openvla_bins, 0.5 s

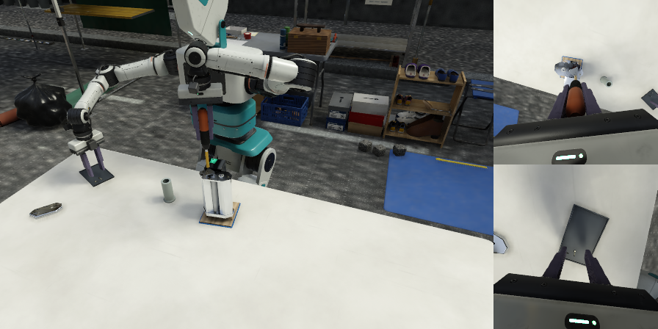R -647 25 1447, 2 82 58, 55 -49 67, 46. L -135 -95 1085, 1 82 57, -100 6 -6, 29. Base. Camera 887, -2 -82 -58

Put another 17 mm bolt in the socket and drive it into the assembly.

128 128 128 128 128 128 91 128 128 129 128 128 128 39 128 128 128
